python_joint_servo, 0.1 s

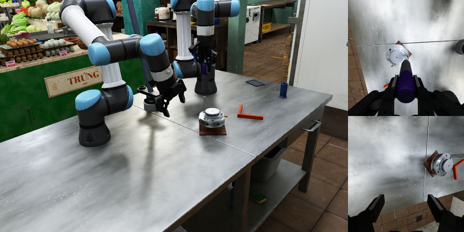R joints -9 -12 119 104 70 -9, 463 -264 231, -1 34 -94, 1 94 34, 85. L joints 36 -1 97 97 90 123, 375 30 306, 0 -1 -100, -100 5 0, 31. Camera 1184 -959 673, -65 62 -43, 70 71 -4
right.servo_j([-0.156, -0.204, 2.077, 1.816, 1.225, -0.161])
right.gripper.move(0.085)
left.servo_j([0.622, -0.020, 1.699, 1.689, 1.572, 2.140])
left.gripper.move(0.031)

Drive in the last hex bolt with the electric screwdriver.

left.servo_j([0.590, 0.018, 1.645, 1.670, 1.571, 2.109])
left.gripper.move(0.000)
